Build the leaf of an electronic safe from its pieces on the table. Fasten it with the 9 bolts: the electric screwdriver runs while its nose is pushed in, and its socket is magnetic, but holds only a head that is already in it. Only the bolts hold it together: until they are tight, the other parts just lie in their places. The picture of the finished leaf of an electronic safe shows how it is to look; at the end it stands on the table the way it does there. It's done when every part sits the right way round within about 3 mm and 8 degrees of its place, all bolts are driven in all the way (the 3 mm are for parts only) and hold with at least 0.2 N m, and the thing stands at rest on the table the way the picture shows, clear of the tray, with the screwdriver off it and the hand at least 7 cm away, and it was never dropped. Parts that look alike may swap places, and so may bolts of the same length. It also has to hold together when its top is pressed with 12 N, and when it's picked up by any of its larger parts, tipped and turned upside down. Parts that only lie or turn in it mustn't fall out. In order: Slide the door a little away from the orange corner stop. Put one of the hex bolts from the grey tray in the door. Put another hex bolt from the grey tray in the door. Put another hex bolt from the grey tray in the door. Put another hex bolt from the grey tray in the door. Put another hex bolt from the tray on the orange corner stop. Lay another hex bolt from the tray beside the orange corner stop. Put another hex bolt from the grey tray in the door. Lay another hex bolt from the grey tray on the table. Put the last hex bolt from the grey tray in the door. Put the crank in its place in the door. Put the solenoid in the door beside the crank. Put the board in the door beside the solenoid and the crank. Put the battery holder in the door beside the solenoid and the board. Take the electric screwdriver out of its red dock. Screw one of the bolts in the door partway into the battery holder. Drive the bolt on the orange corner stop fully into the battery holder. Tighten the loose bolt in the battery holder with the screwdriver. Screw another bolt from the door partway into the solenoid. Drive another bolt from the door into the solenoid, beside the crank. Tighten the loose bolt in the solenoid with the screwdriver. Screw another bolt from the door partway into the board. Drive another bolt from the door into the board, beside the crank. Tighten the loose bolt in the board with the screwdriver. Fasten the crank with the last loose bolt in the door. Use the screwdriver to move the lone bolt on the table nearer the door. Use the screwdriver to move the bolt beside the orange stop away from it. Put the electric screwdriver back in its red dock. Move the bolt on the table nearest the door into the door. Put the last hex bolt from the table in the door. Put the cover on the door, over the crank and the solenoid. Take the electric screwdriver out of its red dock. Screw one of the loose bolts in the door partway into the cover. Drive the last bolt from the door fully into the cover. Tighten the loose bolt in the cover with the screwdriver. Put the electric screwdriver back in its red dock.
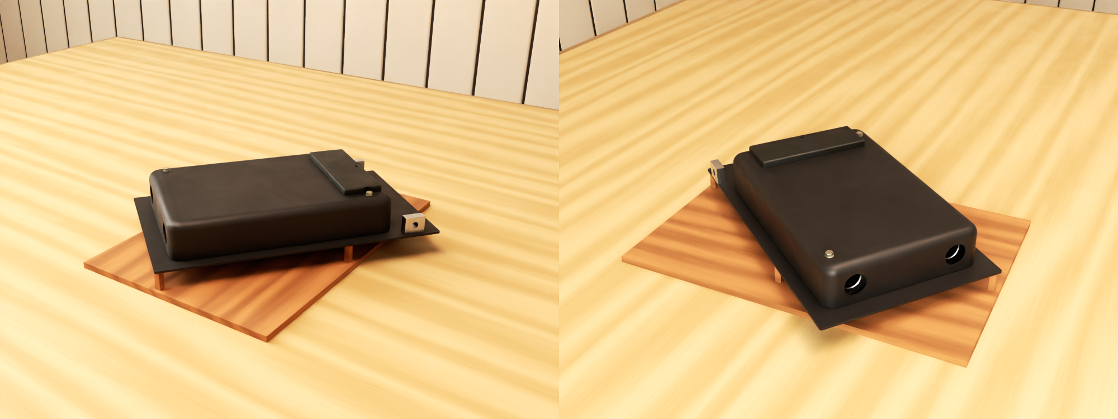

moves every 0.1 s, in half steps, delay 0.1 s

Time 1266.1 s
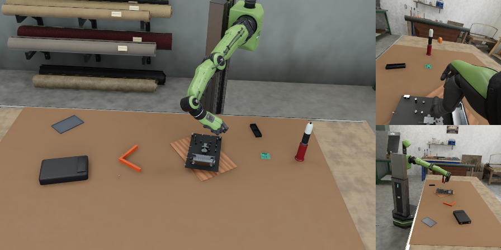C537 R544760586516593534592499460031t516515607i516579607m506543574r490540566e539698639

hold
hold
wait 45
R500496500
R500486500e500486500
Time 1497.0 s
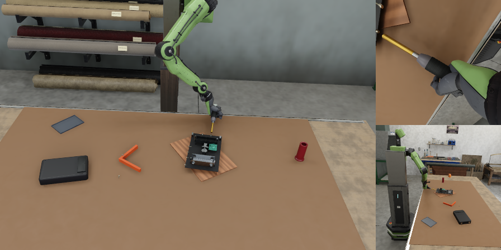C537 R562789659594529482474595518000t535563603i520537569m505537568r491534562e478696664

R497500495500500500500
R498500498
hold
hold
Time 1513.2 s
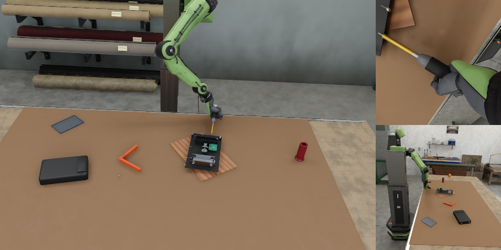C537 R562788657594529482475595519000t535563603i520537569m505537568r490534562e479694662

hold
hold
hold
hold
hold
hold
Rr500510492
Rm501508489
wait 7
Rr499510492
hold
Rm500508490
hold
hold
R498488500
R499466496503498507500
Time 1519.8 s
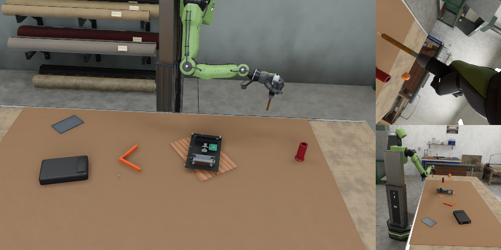C537 R616724616544517412589505546000t535563603i520537569m505537567r491534562e503718665

R483498487503502504500 B500500415
R487498491 B500500415
R492496496r499509492 B500500415
B500500417
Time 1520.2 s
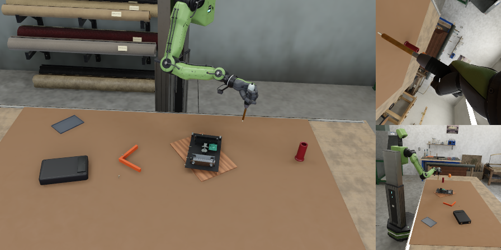C537 R581724594524518405597506525000t535563603i520537569m505537567r491534562e484716665

R503498505 B500500420
R509500509500500500500 B500500424
R516500511499498498500 B500500430
R522500514 B500500437
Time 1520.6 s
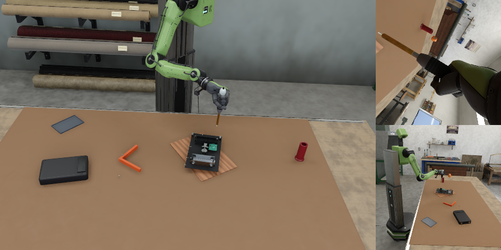C537 R544724582502518402600506503000t535563603i520537568m505537567r490534561e465716673

R529502515499498498500 B500500445
R536502517496496498500m500508490 B500500453
R540502517496496498500r499510493 B500500462
R544500516497496497500 B500500471
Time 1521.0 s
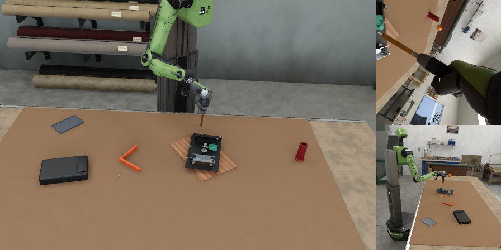C537 R523724580489515402599504490000t535563603i520537568m505537567r490534561e457719683

R550500515497496497500 B500500481
R553502516
R555502517497498500500
R547502513499498499500
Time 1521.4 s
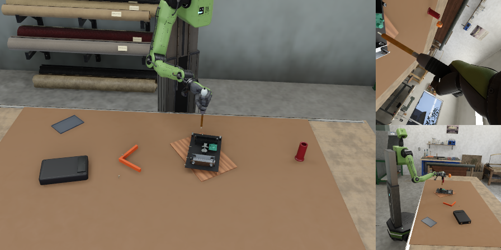C537 R527725582487512402599503487000t535563603i520537568m505537567r490534562e466724690

R530502511499498499500
R515500508
hold
hold
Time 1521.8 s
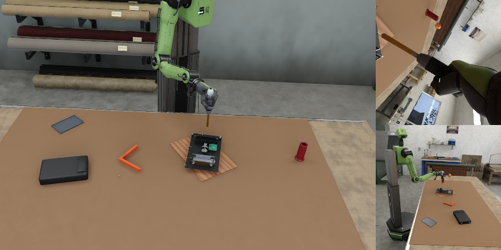C537 R532725583488511401599502488000t535563603i520537568m505537567r490534562e470725691

hold
R502498504
hold
hold
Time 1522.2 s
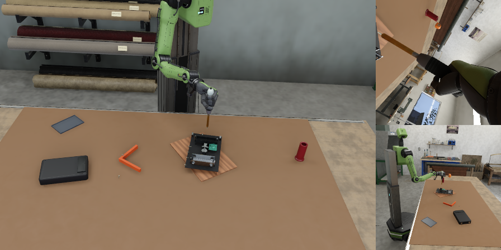C537 R532725583488511401599502488000t535563603i520537568m505537567r490534562e470726691

R500498500
E510500
E534499
R500500503 E568498
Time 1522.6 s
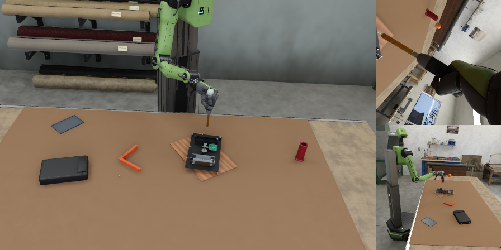C537 R532725583488511401599502488000t535563603i520537568m505537567r490534562e470725691

E602496
E629495
E643495
E642495
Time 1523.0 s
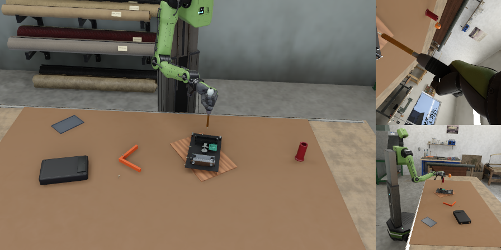C537 R532725583488511401599502488000t535563603i520537568m505537567r490534562e470725691

Rr500510492 E627496
Rm501508490 E599496
E563498
hold
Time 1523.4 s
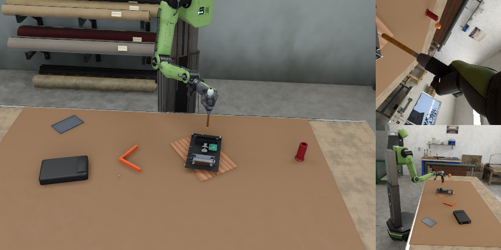C537 R532725583488511401599502488000t535563603i520537568m506537567r491534561e470725691

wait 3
Rr499510493
hold
Rm500509490
hold
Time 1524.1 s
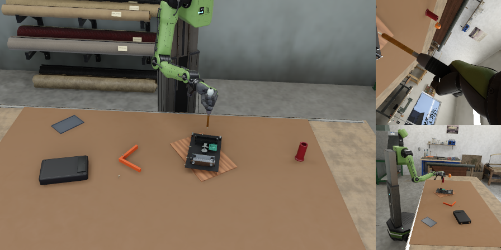C537 R532725583488511401599502488000t535563603i520537568m506537568r491534562e470725691

hold
hold
Rr498509492
hold
Ri501508490m499508490
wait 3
Rr500510493
hold
Rm501508490
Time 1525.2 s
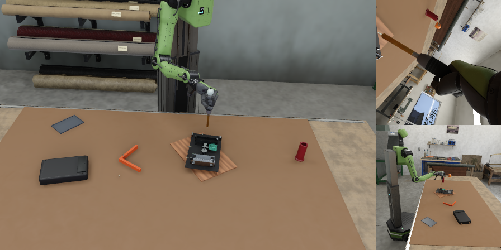C537 R532725583488511401599502488000t535563603i520537569m505537568r490534562e470725691

hold
hold
Ri501507489
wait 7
Rr499509492
hold
hold
Rm500508489
hold
hold
hold
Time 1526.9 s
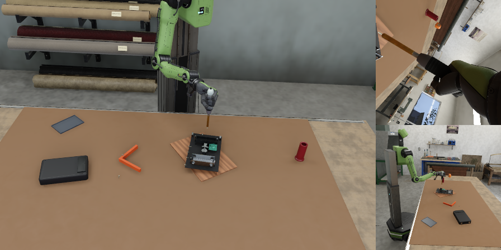C537 R532725583488511401599502488000t535563603i520537568m506537567r491534561e470725691

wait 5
R504506503
R512526502r499510493
R520546504500498498500
R527556507
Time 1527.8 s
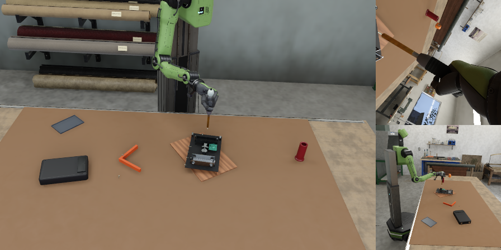C537 R533727583488511401599502488000t535563603i520537568m506537567r491534561e471726691

R528556513502498500500
R524548515
R516536515
R508516510
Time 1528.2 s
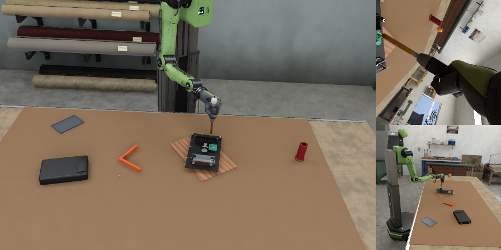C537 R538738584490511401599502490000t535563603i520537568m506537567r490534562e477727694

hold
hold
hold
hold
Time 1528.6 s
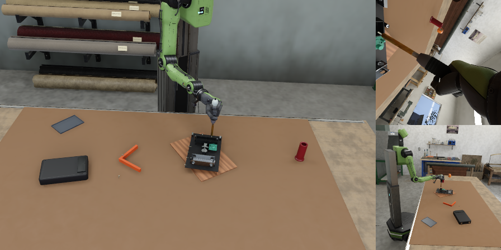C537 R539740585490511401599502490000t535563603i520537568m506537567r490534562e478727695

hold
Rm499508490
hold
hold
hold
Rm500508490
hold
Rm501508490
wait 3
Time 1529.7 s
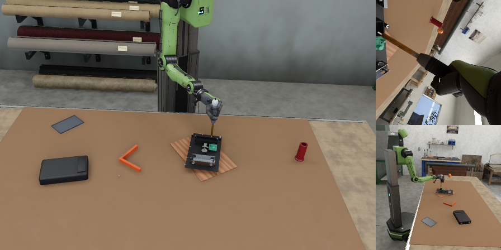C537 R539740585490512401599502490000t535563603i520537568m506537567r490534562e478727695

hold
hold
hold
hold
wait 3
